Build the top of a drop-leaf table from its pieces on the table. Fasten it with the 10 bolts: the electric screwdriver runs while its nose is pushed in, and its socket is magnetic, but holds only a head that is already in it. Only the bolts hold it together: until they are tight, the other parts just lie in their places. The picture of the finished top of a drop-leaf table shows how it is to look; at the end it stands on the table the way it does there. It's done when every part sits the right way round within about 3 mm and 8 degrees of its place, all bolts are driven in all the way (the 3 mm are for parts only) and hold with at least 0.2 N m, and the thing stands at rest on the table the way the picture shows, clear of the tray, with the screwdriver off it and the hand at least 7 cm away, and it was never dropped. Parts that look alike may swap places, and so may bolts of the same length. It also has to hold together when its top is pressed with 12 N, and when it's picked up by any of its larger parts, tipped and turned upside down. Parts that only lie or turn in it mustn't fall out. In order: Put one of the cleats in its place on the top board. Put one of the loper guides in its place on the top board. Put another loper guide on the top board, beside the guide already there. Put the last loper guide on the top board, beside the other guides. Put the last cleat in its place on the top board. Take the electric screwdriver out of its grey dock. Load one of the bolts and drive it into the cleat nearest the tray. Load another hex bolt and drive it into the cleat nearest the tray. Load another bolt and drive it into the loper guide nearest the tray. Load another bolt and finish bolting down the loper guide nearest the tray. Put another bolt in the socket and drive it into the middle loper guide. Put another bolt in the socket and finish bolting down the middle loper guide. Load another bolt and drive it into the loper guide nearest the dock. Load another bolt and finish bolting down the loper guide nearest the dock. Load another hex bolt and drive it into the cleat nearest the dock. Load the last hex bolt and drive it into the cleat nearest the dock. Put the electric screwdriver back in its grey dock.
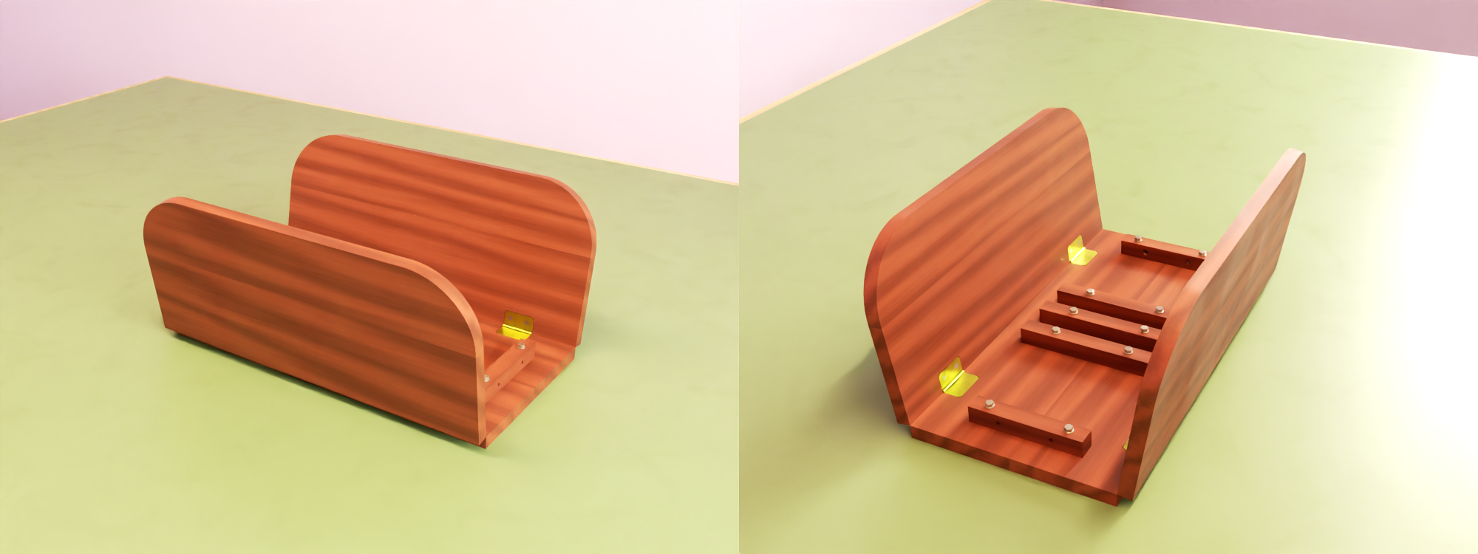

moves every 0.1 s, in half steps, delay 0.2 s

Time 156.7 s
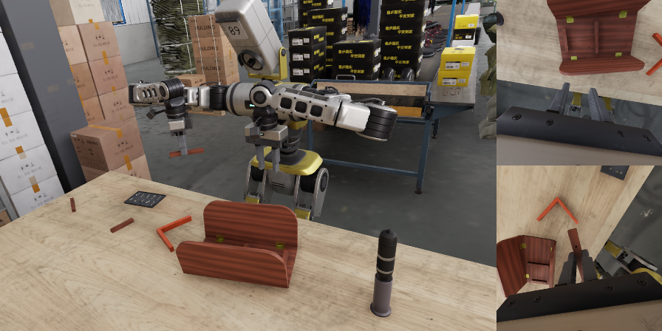C526 R435608510501600500488500599012e390567565 L504608465500600500417500556037e571572447

R500500500 L502500499
hold
hold
hold
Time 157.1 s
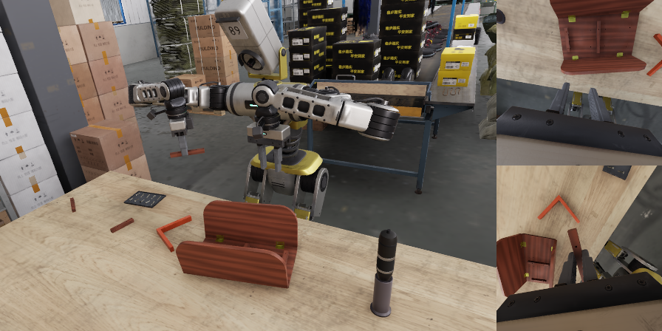C526 R435608509501600500487500599012e391567564 L505608465500600500416500555037e572572448

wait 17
R505502491500496500500
R515510474500486500500
R527518455500476500500
R537526436500466500500
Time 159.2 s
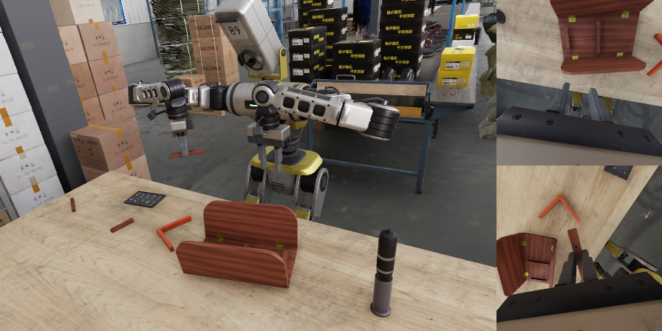C526 R436608508501600500485500599012e391567563 L505608465500600500416500555037e572572448

R543530424500460500500
R546532421500456500500
R546532421498456501500
R546532421497458499500
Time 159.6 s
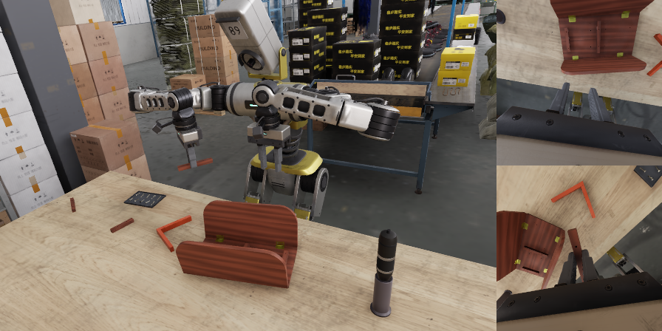C526 R444614493500600501459499591012e395569548 L505608465500600500416500555037e572572448

R546532421497458499500
R545532419498456501500
R545532419498456501500
R546532421498456501500
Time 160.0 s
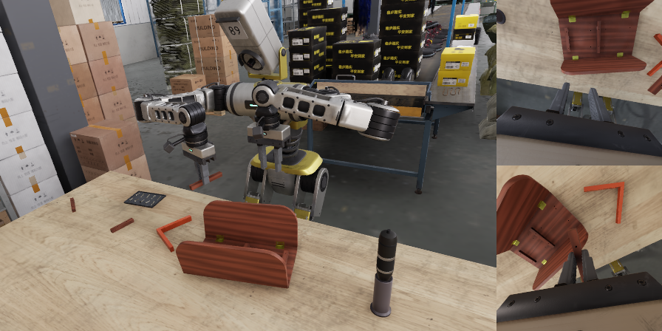C526 R454621476500600501432500573012e406573532 L505608465500600500416500555037e572572448

R546532421497458499500
R546530423497458499500
R541526430498460501500
R531520444498470501500
